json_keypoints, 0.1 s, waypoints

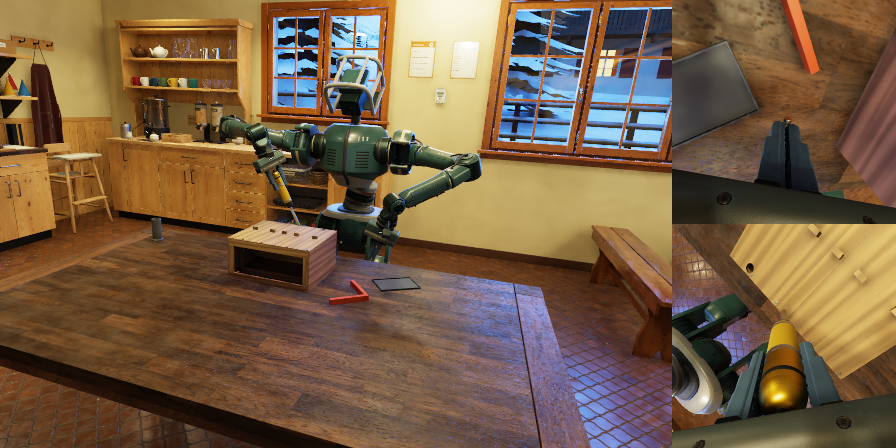R 347 -190 1065, -18 39 -90, 77 -51 -37, 31. L 403 194 860, -5 -30 -95, 2 -95 30, 2. Base. Camera 1799 502 1369, -92 -29 -27, -32 95 5
{"right": {"points": [368.3, -236.4, 1174.0, 327.3, -176.9, 1074.9, 366.6, -202.9, 1056.0]}, "left": {"points": [409.5, 230.8, 974.6, 403.7, 184.1, 863.7, 403.3, 204.8, 857.1]}, "base": [0.0, 0.0, 0.000]}

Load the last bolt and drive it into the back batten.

{"right": {"points": [372.4, -243.4, 1180.7, 342.0, -189.5, 1077.4, 357.6, -199.7, 1069.5]}, "left": {"points": [420.2, 227.4, 995.8, 406.6, 164.4, 894.0, 415.3, 180.5, 885.0]}, "base": [-0.1, 0.4, 0.000]}
